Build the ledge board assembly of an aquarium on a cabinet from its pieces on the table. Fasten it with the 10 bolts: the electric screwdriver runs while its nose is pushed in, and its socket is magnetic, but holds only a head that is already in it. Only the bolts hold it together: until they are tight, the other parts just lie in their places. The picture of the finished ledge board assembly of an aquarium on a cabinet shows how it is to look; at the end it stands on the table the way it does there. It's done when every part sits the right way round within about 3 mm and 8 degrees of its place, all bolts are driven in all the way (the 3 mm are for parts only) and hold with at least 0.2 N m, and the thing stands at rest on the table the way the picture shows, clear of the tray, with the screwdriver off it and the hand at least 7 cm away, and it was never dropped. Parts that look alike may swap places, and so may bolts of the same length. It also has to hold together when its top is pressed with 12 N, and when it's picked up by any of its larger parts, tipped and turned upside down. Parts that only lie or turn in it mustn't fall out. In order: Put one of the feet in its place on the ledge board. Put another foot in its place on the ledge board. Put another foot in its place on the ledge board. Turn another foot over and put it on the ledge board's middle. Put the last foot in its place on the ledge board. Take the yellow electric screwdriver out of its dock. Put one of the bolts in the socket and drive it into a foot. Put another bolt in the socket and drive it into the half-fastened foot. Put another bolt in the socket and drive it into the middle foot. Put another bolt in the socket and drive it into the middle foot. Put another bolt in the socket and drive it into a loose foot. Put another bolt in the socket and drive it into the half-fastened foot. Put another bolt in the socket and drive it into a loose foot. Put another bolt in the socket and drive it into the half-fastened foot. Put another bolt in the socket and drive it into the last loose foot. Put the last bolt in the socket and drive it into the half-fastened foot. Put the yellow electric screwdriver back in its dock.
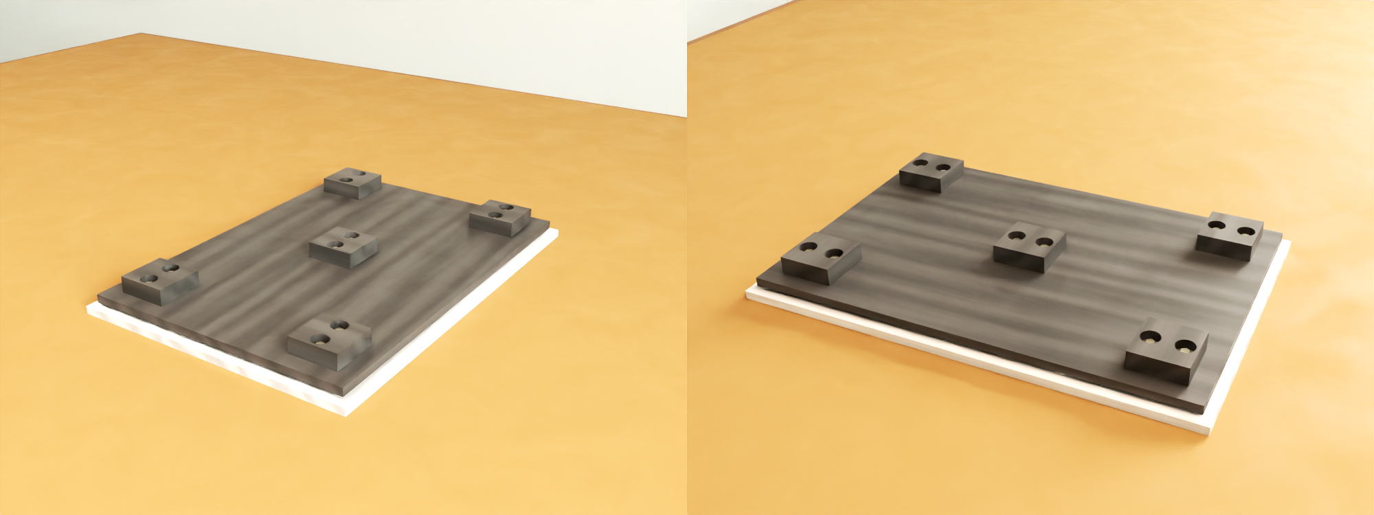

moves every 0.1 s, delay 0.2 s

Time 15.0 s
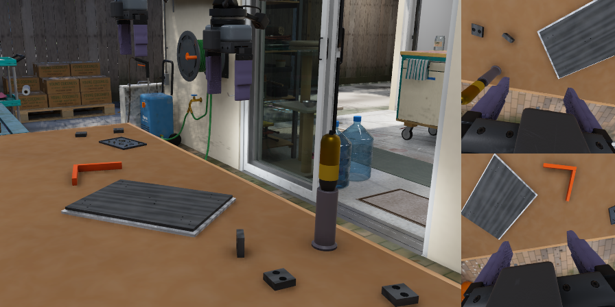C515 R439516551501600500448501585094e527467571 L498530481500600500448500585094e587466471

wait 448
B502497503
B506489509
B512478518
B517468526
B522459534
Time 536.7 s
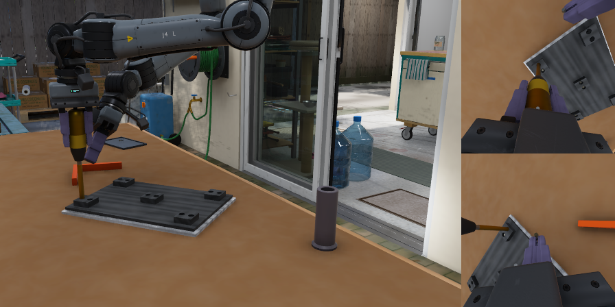C515 R417578527472577443443535575002e487499622 L417559500501600499592500539035e506497498

R538505469504477517500
R527515478504478517500
R515521486503482514500
R506522495501490507500
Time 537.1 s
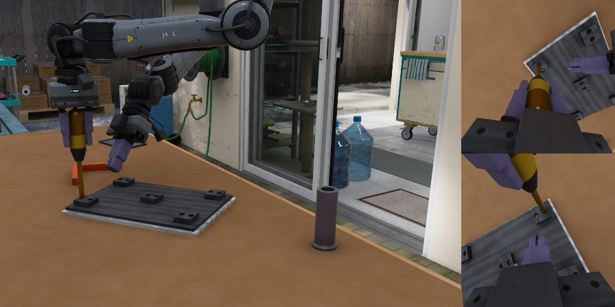C515 R434580512473574438414511550002e484499619 L417559500500600499592500539035e506497499

R501519500500497502500
R500513502
R501508502
R500504501
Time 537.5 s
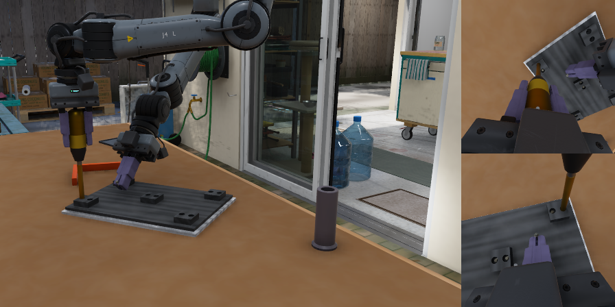C515 R436589509474572436408501539002e481499615 L417559500501600499592500539035e506497499

R499502501
hold
R500501500
R501502500
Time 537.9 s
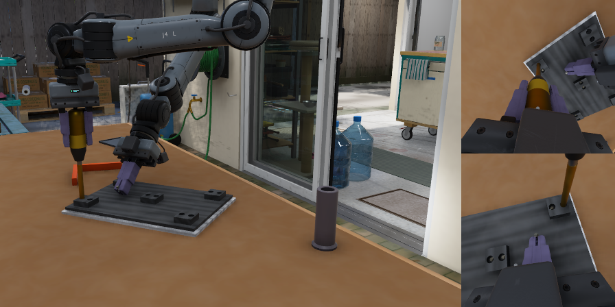C515 R436590509474572436408501539002e480499614 L417559500501600499592500539035e506497499

R501502500
R500503501
hold
hold
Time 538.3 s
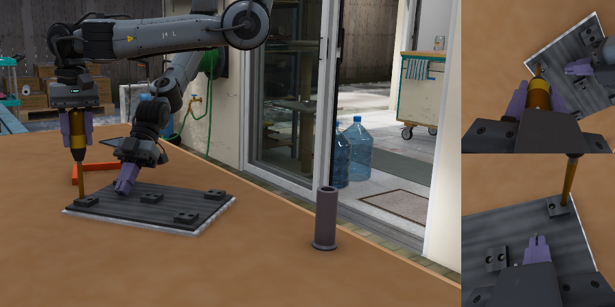C515 R436591509474572436408501539002e480499614 L417559500501600499592500539035e506497499

hold
hold
hold
hold
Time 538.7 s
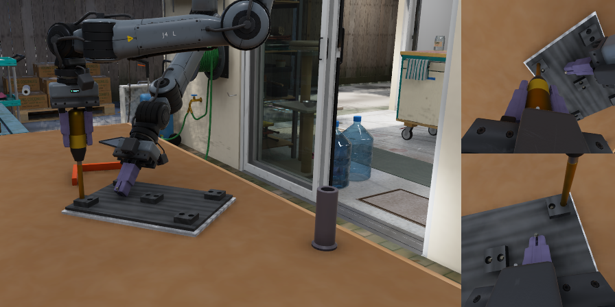C515 R436591509474572436408501539002e480499614 L417559500501600499592500539035e506497499

hold
hold
hold
hold
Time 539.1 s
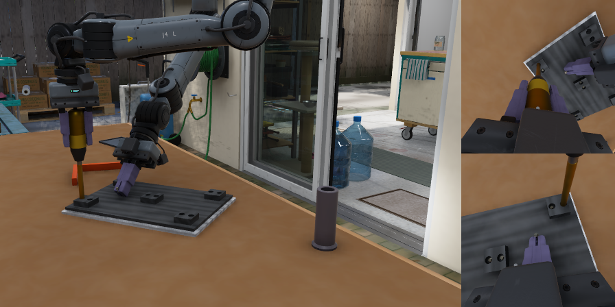C515 R436591509474572436408501539002e480499614 L417559500501600499592500539035e506497499

hold
hold
hold
hold
